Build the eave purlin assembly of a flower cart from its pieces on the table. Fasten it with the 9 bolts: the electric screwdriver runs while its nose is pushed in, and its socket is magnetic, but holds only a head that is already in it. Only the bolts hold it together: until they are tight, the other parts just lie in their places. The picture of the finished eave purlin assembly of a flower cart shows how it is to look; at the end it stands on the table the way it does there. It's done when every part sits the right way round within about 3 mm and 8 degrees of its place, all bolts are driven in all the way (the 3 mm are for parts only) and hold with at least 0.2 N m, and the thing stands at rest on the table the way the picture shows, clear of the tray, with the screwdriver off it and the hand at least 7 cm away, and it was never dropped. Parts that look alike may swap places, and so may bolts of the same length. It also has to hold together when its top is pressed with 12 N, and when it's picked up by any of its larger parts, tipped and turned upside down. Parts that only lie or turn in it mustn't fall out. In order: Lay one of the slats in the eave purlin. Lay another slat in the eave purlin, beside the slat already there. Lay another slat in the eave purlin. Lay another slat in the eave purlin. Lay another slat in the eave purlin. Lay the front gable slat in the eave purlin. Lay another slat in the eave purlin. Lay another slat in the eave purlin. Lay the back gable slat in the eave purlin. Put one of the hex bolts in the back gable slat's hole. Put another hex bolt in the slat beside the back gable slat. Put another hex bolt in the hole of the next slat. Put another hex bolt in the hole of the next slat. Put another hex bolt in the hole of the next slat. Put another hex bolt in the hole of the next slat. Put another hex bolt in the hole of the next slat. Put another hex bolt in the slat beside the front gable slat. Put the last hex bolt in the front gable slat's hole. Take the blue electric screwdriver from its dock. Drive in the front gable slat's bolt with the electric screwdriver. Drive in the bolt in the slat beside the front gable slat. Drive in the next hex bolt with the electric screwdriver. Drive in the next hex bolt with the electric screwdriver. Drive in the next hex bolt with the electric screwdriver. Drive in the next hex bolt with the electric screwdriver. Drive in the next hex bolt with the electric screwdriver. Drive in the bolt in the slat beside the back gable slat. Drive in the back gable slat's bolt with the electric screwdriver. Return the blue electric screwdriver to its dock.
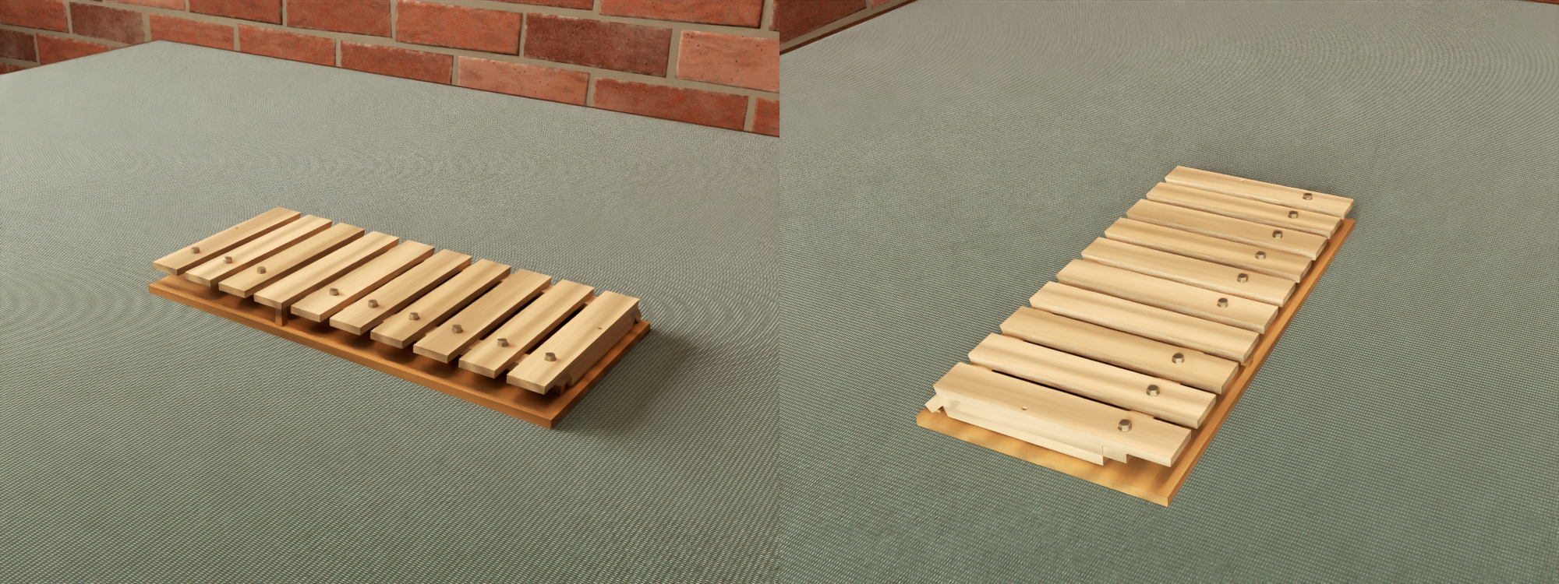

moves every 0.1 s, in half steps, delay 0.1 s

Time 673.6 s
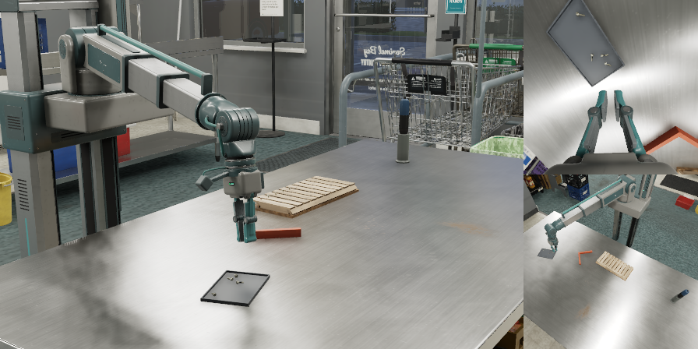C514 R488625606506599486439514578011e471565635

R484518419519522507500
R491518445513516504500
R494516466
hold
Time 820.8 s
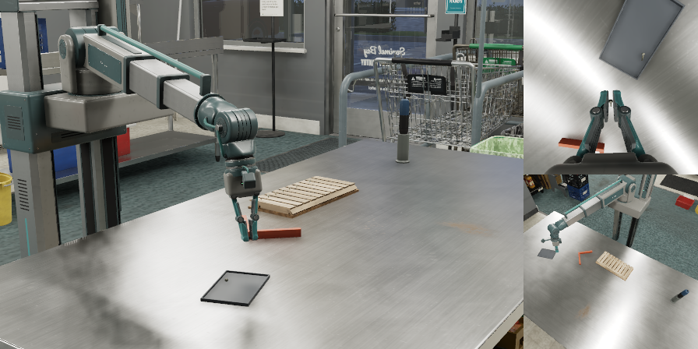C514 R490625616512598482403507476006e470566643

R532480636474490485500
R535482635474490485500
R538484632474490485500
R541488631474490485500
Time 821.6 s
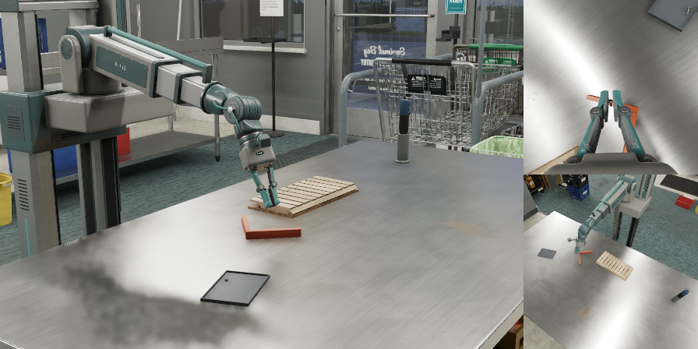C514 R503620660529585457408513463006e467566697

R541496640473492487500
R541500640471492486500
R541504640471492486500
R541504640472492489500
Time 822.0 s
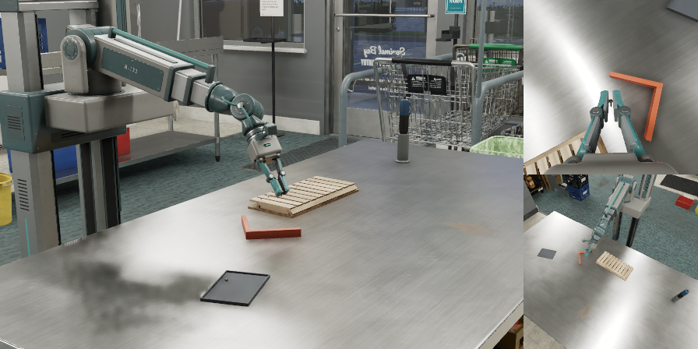C514 R509620682537575445411513457006e467569722

R544500639472492489500
R544498639472492489500
R545500637472492489500
R543504636472494489500
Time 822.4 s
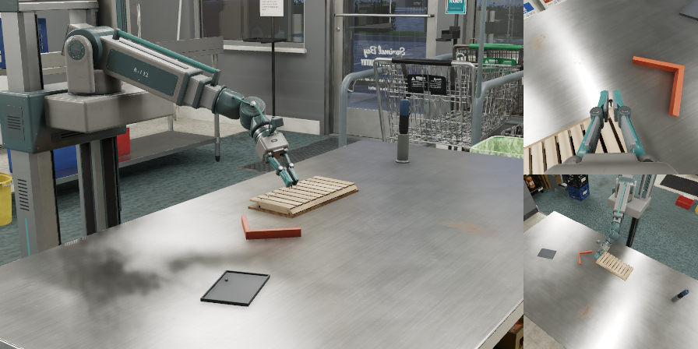C514 R516620705544563436413511452006e468574745

R541508635472494489500
R541510635470494488500
R541508635470494488500
R539510635469494490500
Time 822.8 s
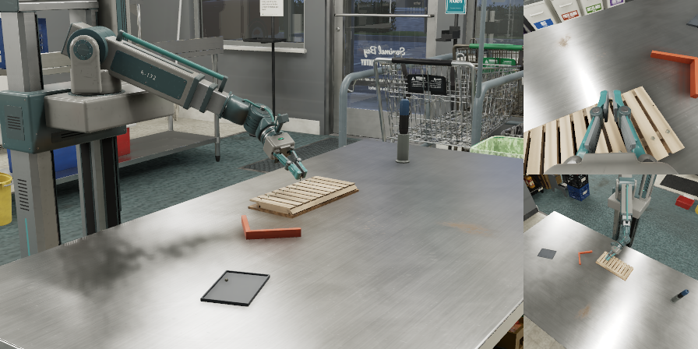C514 R522621727549549428415508447006e471582766

R538512636471496490500
R538518636471496490500
R538524636471496490500
R537530629473496491500
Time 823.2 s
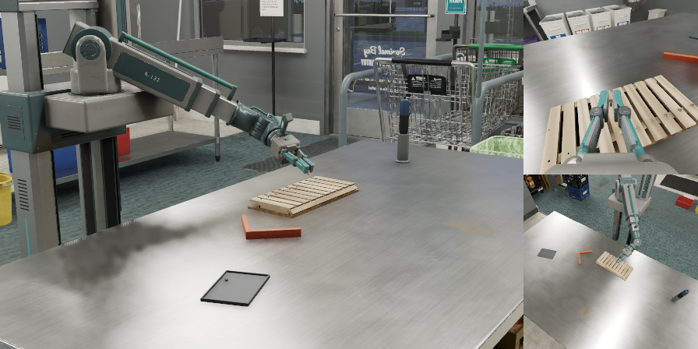C514 R529623749553534422417503444006e476591787

R533532616477498493500
R526532593481498493500
R520532565487500496500
R512530539490500497500
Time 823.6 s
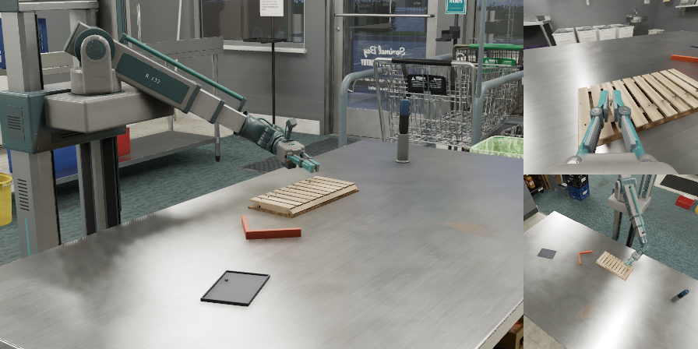C514 R534628767556521420418500443006e481602805

R506522521
R502514510
hold
hold
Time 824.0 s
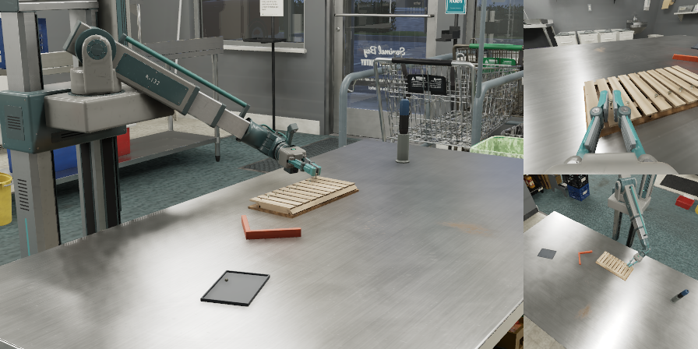C514 R535631771556518419418498443006e483608810

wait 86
R500502500
R500506500
R500508500
R500508500
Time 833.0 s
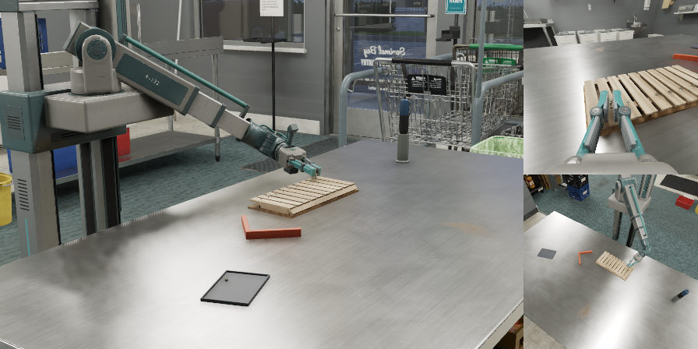C514 R535632771556518419418498443006e483608810

R500506500
R500504500
R500504500
R500506500
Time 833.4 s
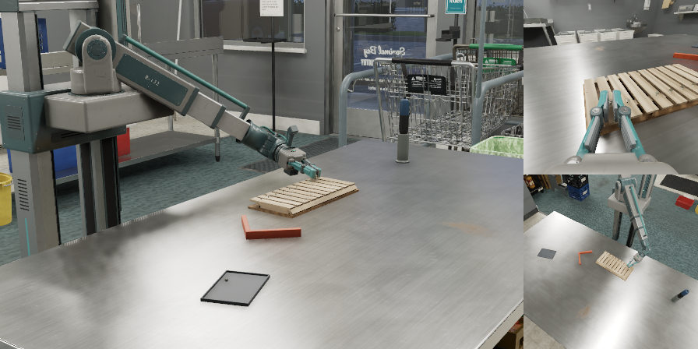C514 R535633771556518419418498443006e483609810

R499506502
R499508502
R500500500
hold
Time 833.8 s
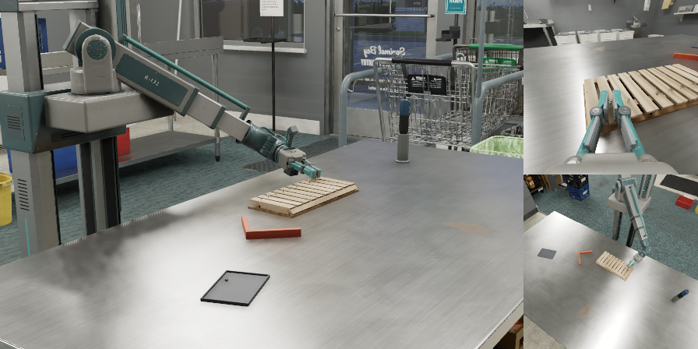C514 R535633771556517419418498443006e483610810

hold
hold
hold
hold
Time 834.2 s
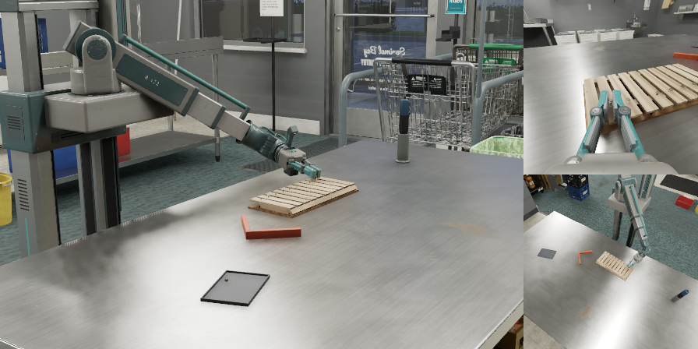C514 R535633771556518419418498443006e483610810

hold
hold
hold
hold
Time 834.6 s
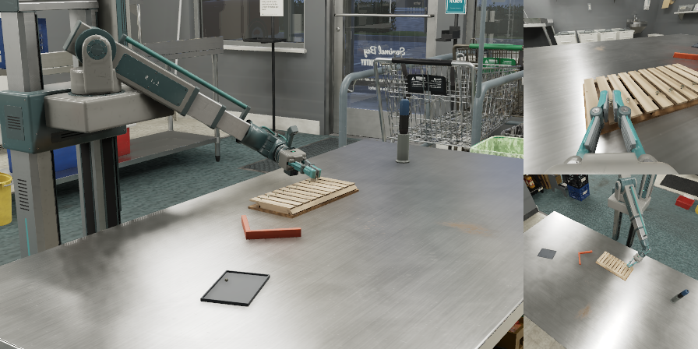C514 R535633771556518419418498443006e483610810

hold
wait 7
R499500497
hold
R499502497
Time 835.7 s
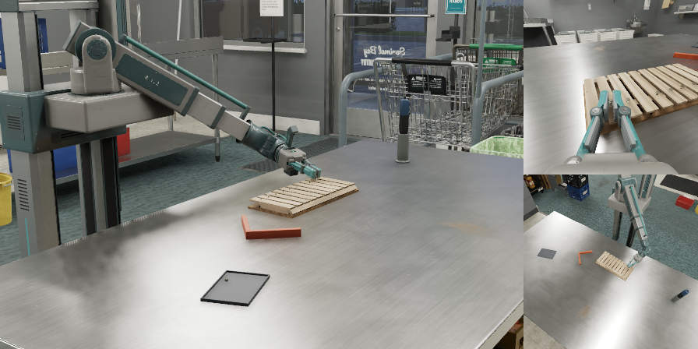C514 R535633771556518419418498443006e483610810

R500504500
hold
R500506500
R500506500
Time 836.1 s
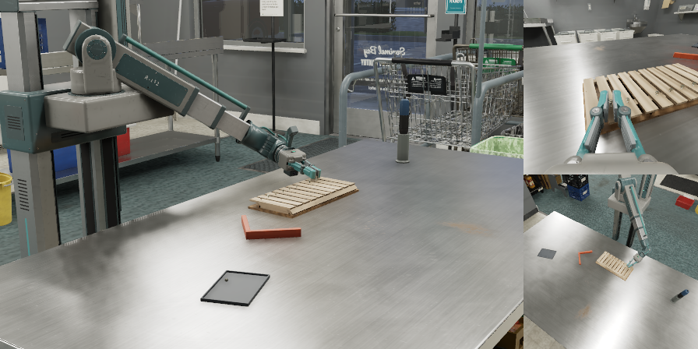C514 R535633770556518419418498443006e483610810

R500506500
R501506498
hold
hold
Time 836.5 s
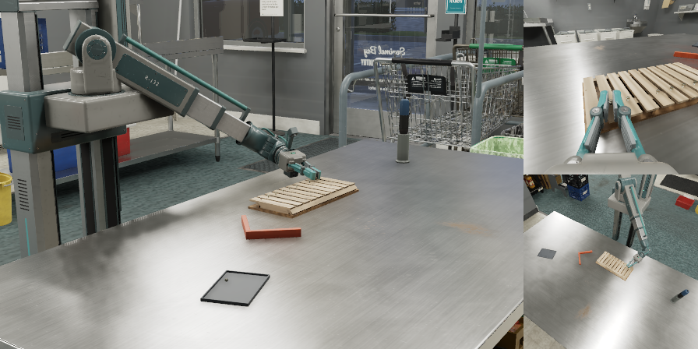C514 R535634770556518419418498443006e483611810

R500502500
R500502500500500500508
hold
hold
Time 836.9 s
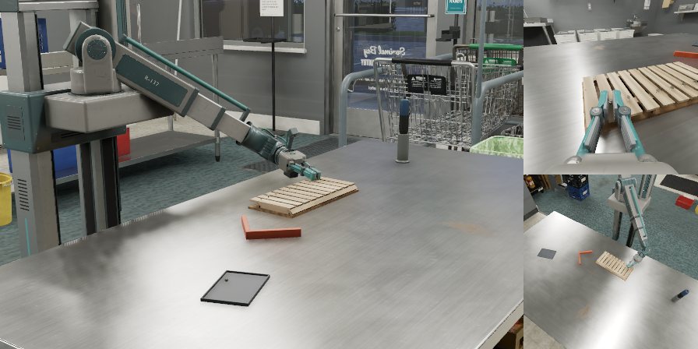C514 R535635770556518419418498443006e483611810

hold
hold
hold
hold
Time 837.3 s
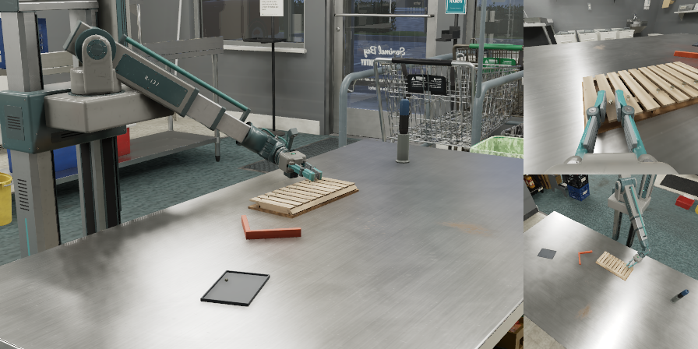C514 R535635770556518419418498443014e483611810

hold
hold
hold
hold
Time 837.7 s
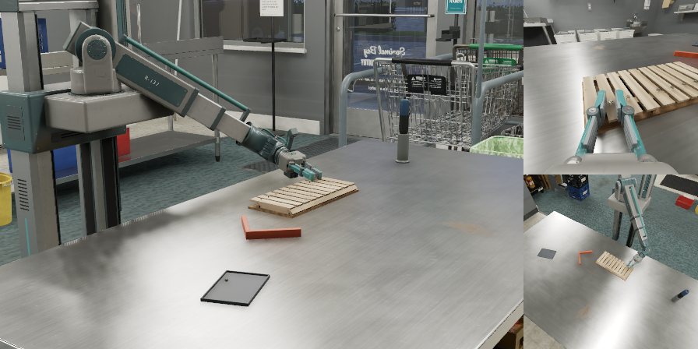C514 R535635770556518419418498443014e483611810

hold
hold
hold
hold
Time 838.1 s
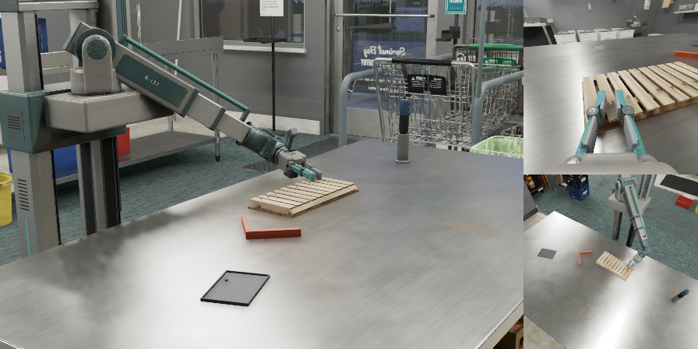C514 R535635770556518419418498443014e483611810

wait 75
R501496498
R500484496
R497468488502500501500
R488460461509500504500
R477458429517502506500
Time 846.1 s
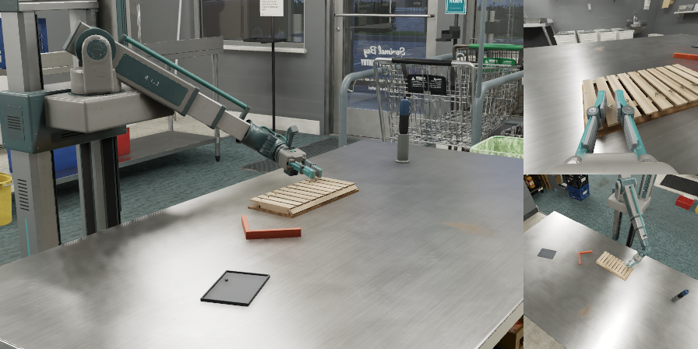C514 R535632769556518419418498443014e483609809

R465466398522502509500
R457474379526502510500
R454482371528504511500
R456484367528504511500
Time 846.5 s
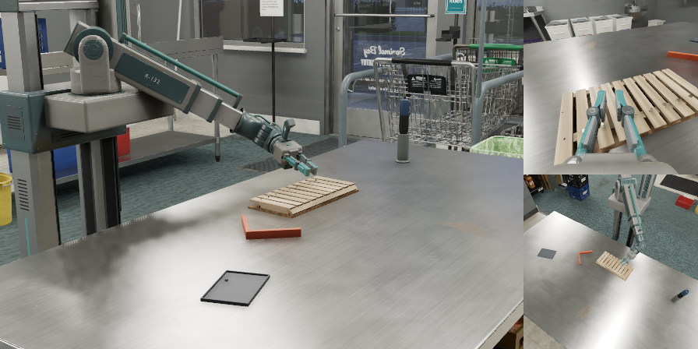C514 R529627753554531421417501444014e478598796

R458488366530504512500
R457490364530504512497
R457488364529506514500
R456488363527506513500
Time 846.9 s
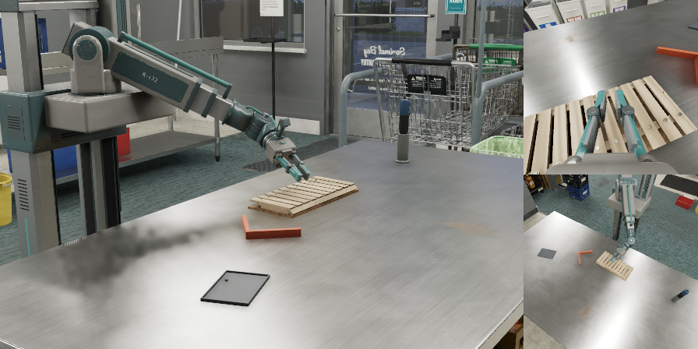C514 R522625732549547427416504446014e473588776

R458490362527506513500
R460494363527506513500
R461494365529506514500
R462496368529508514500
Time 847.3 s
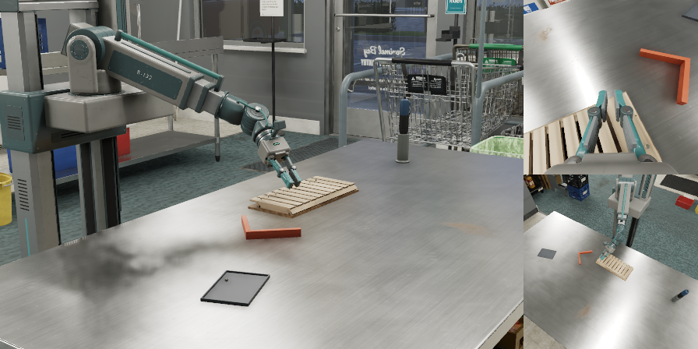C514 R516624709542562434414506450011e469580755

R457494368527508513500
R452494365527508513500
R450498365526508515500
R453500364526508515500
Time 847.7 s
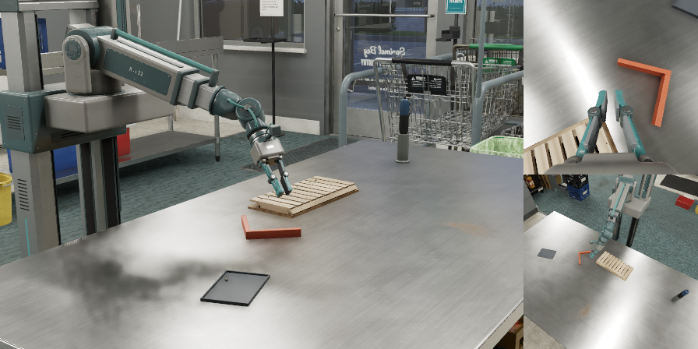C514 R509623688535574443411507455011e468573734

R456502365528508516500
R459502365526508515500
R460502367526508515500
R460504367525508517500
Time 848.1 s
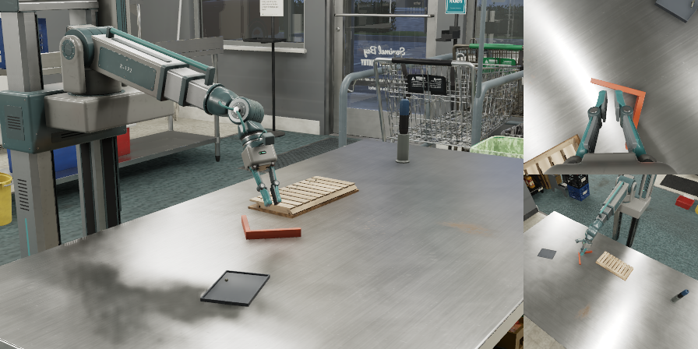C514 R502623666526585454409506460011e468569710

R458504366527510518500
R459504365527510518500
R459504365525510517500
R460504367525510517500
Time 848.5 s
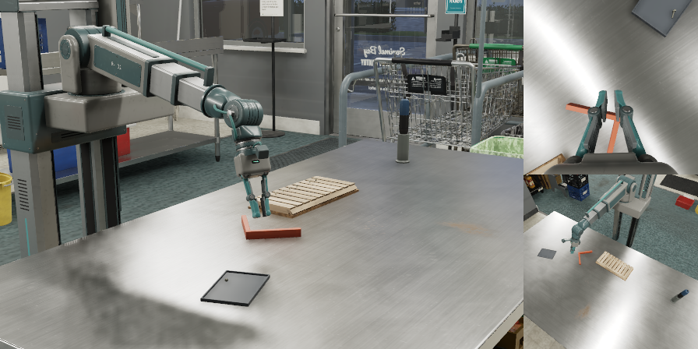C514 R495624644515593466406503465011e469566684

R456504370524510519500
R455506369524510519500
R454508366524510519500
R456510367524510519500
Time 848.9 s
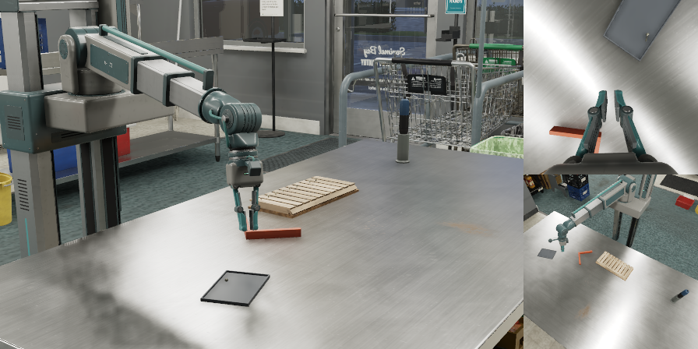C514 R488624623505598479405498470011e470565658

R459512373523508518500
R464514387521508517500
R470514406517506515500
R478514422514506511500
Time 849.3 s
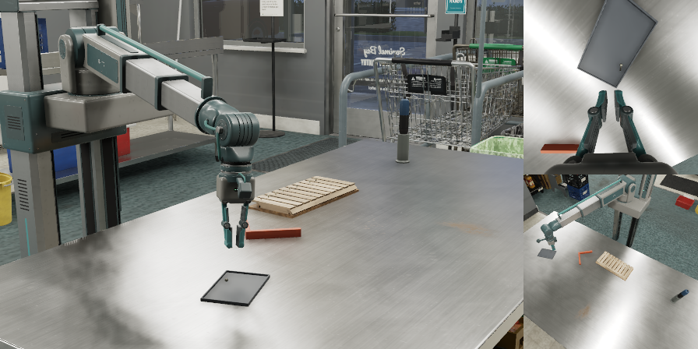C514 R482626603495600492404493474011e471566631

R486514446
R492512467505502504500
hold
R496504494
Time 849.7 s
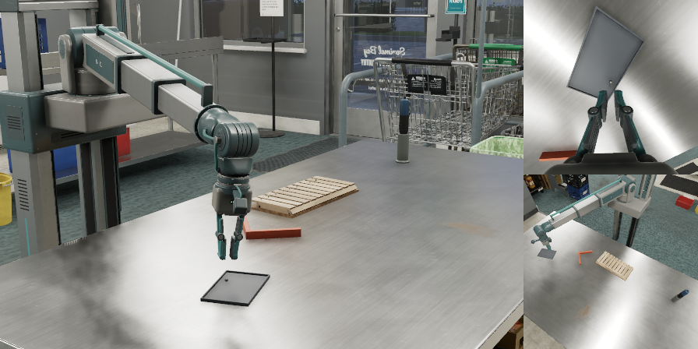C514 R479629595490599497404490476011e472568618

R499502497
hold
hold
hold
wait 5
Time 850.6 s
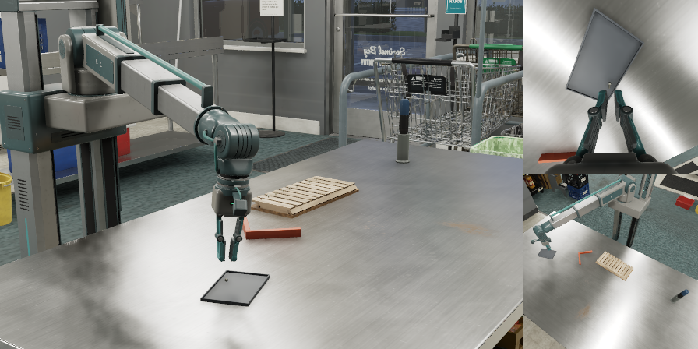C514 R479629594490599497404489476011e472569617

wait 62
R500510496
R501522489
R503538486
R503546486
R501546489
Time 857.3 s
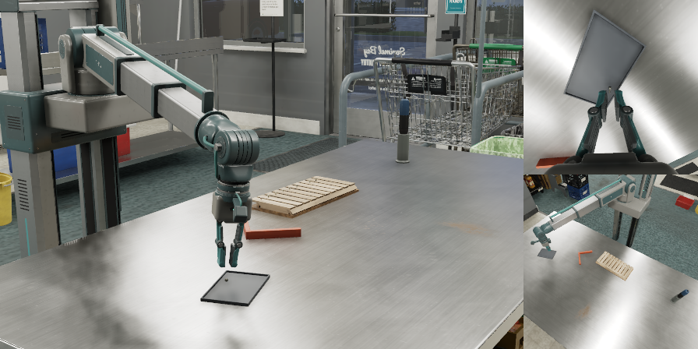C514 R479633593490599497404489476011e472571616

R499540493
R500532496
R499524497
R501514498
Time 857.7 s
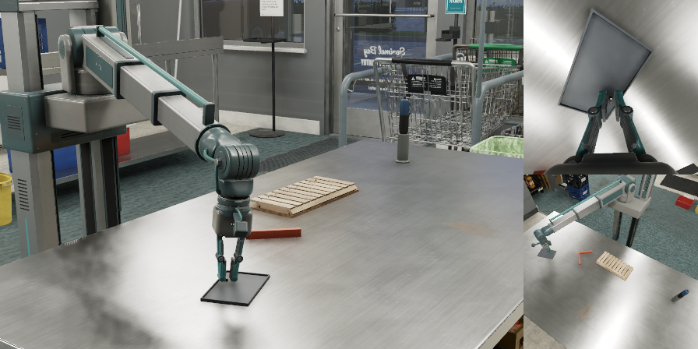C514 R479639591490599497404489476011e473577614

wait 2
R500502500500500500496
hold
R500502500500500500496
hold
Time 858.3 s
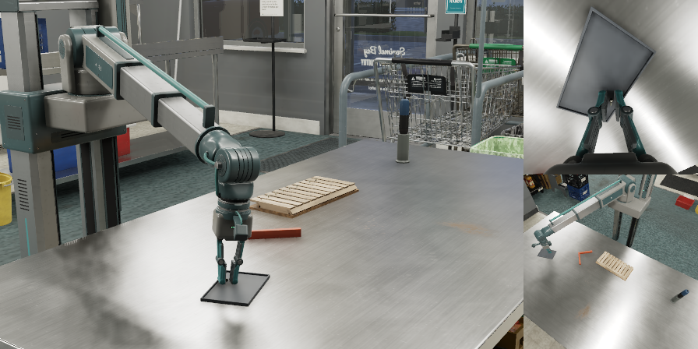C514 R479640591490599497404490476011e473579614

hold
R501502498
R504500497
R506500496
hold
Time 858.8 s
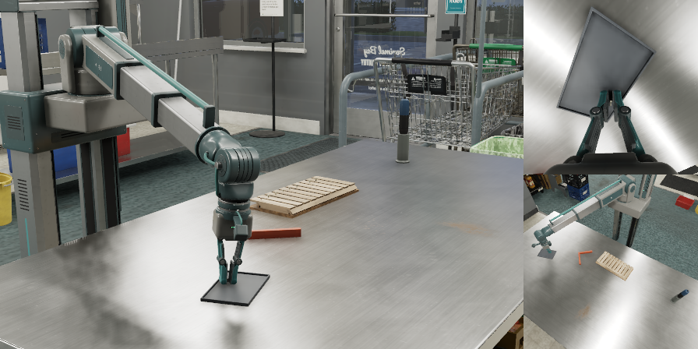C514 R479640591490599497404490476006e473579614

R507500499
R505500498
R505500498500500500497
R503500499500500500504
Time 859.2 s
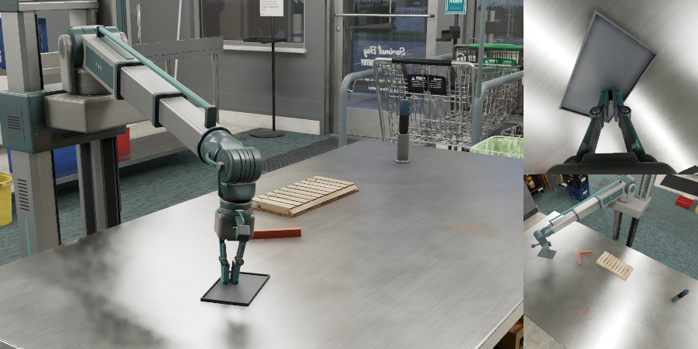C514 R480640591490599497404489476007e474579613

hold
hold
hold
hold
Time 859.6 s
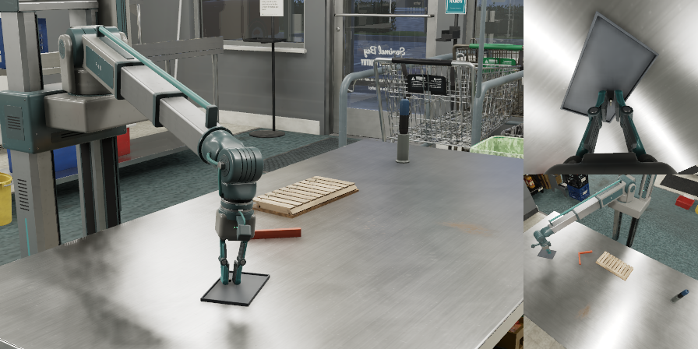C514 R481640591490599497404489476010e474578613

R498502499502504496500
R498502499503510490500
R496502498503514484500
R495504497504516482500
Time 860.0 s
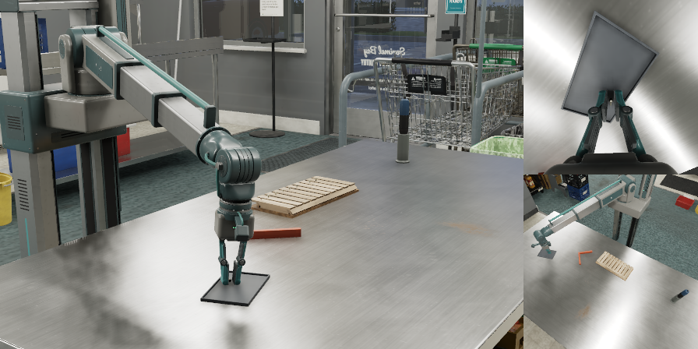C514 R480640591493600498403492479011e473578613

R496504498503514486500
R496506498
R498506499
hold
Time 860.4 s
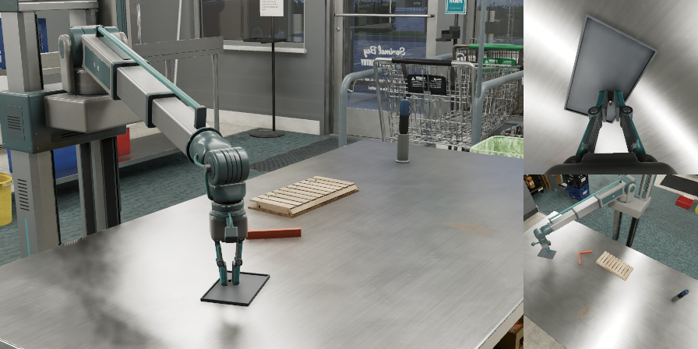C514 R480640590500600500401500485011e468578612

hold
R500506500500500500495
R500506500500500500495
R498506499500500500495
hold
R500504500
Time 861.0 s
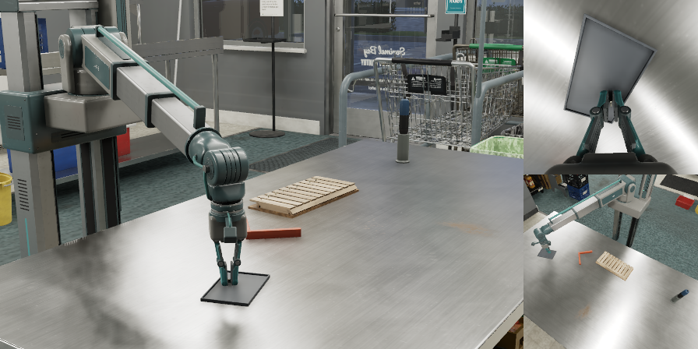C514 R480640590500600500401500486007e468579612

hold
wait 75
R500492500
R502474501
R506454519496498498500
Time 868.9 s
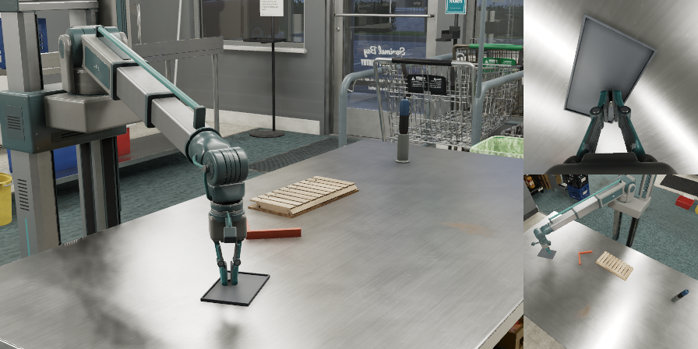C514 R480640590500600500401500486006e468579612

R517440544492496494500
R524440578486494491500
R533448605482492487500
R539458621478490485500
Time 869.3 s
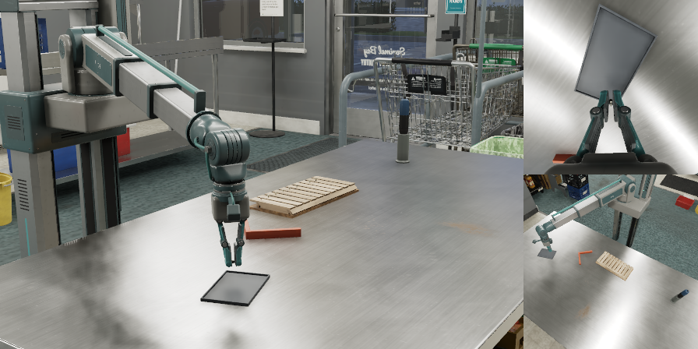C514 R482631598504600495401503483006e468571619

R538468627479490483500
R539474630477490484500
R543476632477490484500
R544478635477488484500
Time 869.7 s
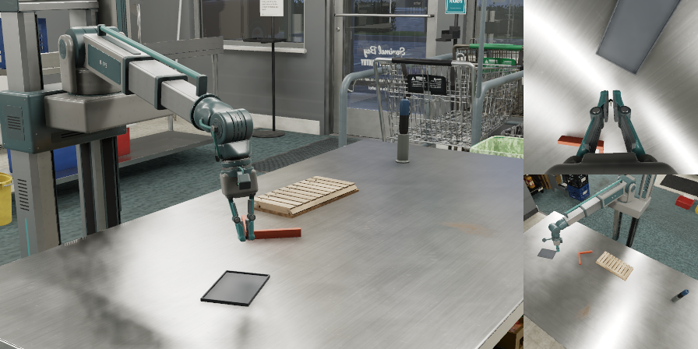C514 R489626618513598484403509477006e467566644

R543484632477488484500
R541488631477490484500
R541490631475490483500
R543488632475490483500
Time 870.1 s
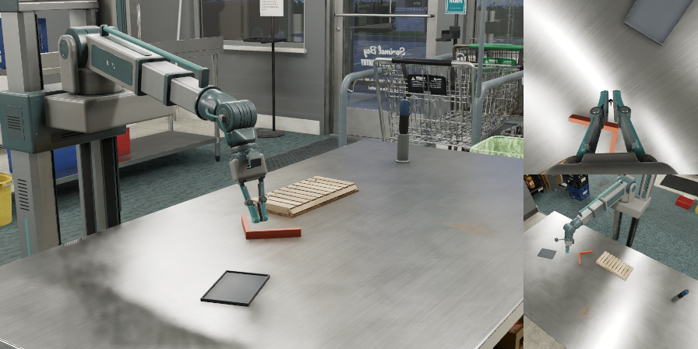C514 R496623639522593472405513470006e467565671

R543486632474490485500
R544488630476490486500
R544490633476490486500
R546494634476490486500
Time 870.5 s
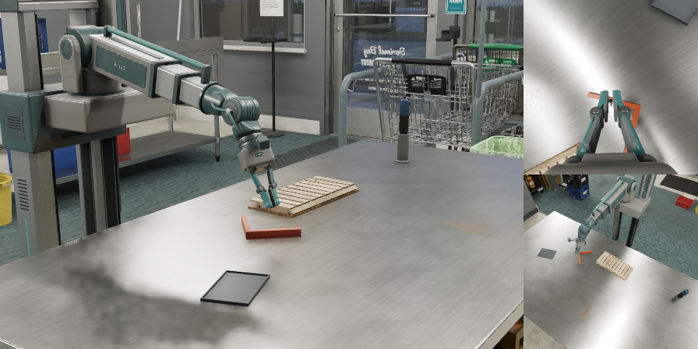C514 R503621661531586460409516463006e466566696

R545496635474490485500
R543498636473490487500
R540498637473490487500
R541498635473492487500
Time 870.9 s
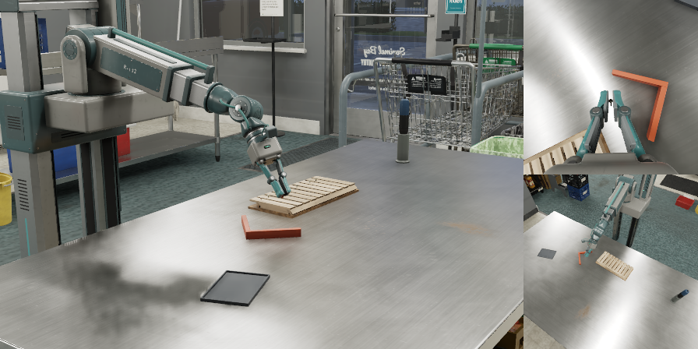C514 R510621682540577450412516456006e467569720

R542500634475492488500
R543500632475492488500
R542500634475492488500
R542500634472492489500
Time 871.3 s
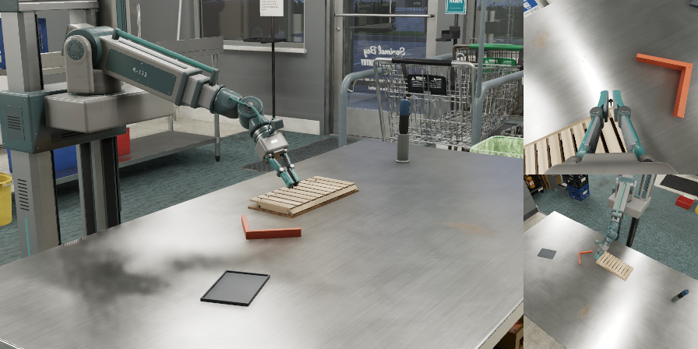C514 R517620704547566441415515450006e468574742

R541502631472492489500
R544504630472494489500
R544506633472494489500
R544506633472494489500
